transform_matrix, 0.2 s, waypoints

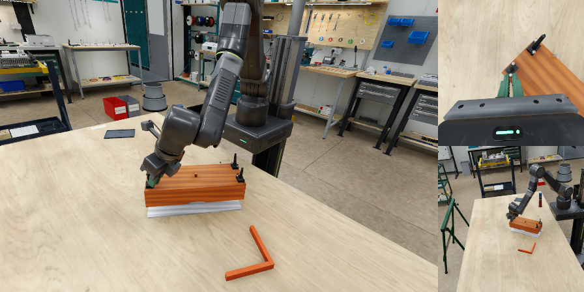R 612 90 147, 12 -41 -90, -96 -28 0, 6. Base. Camera 857 570 552, -64 -61 -48, -71 70 7
matrix: 0.254 -0.960 0.120 0.612 -0.866 -0.281 -0.414 0.090 0.431 0.002 -0.902 0.147; gripper: 0.006
base: 0.000 0.000 0.000

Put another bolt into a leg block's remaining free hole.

matrix: 0.254 -0.960 0.120 0.611 -0.866 -0.281 -0.414 0.090 0.431 0.001 -0.902 0.146; gripper: 0.000
